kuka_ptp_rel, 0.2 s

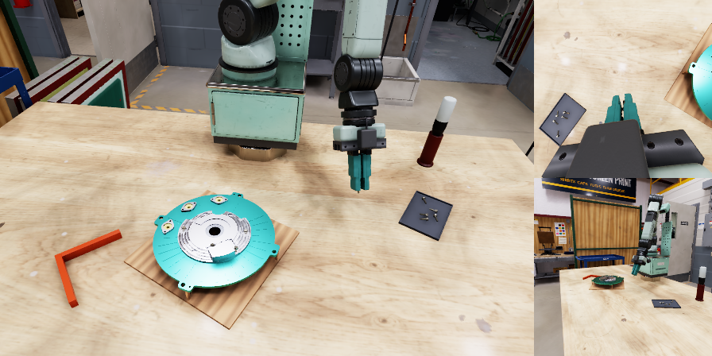R joints -61 37 -17 131 23 -14 9, 349 256 152, 47 14 -87, 28 -96 0, 8. Camera 916 107 600, -78 -6 -62, -11 99 3

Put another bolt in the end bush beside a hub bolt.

PTP_REL {A1 10.04, A2 -2.59, A3 2.74, A4 -0.05, A5 -5.75, A6 7.22, A7 -1.52}
GRIP(0.0)
